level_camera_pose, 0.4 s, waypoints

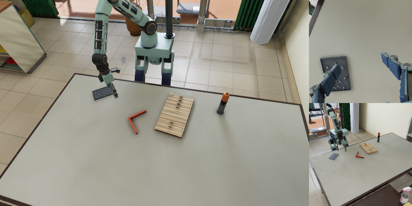R -366 934 827, 0 100 0, 53 0 -85, 110. Base. Camera 1025, -6 80 60, 100 8 0
R409733457500600500553500415110 B500500500

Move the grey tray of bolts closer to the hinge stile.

R382737473500600500538500407110
